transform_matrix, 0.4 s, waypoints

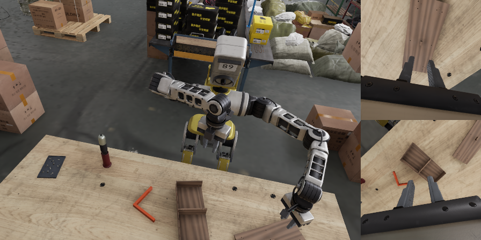R 429 -3 412, -1 0 -100, 35 94 0, 30. L 538 351 199, 0 0 -100, -88 -48 0, 30. Base. Camera 1078 -28 1077, -75 -12 -65, -21 97 7
right matrix: -0.938 0.345 -0.007 0.429 0.345 0.938 0.003 -0.003 0.008 0.000 -1.000 0.412; gripper: 0.030
left matrix: 0.482 -0.876 -0.002 0.538 -0.876 -0.482 -0.004 0.351 0.002 0.004 -1.000 0.199; gripper: 0.030
base: 0.000 0.000 0.000

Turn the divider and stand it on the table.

right matrix: -0.680 0.734 -0.005 0.465 0.733 0.680 0.010 -0.012 0.011 0.003 -1.000 0.274
left matrix: 0.482 -0.876 -0.001 0.539 -0.876 -0.482 -0.005 0.351 0.004 0.003 -1.000 0.089
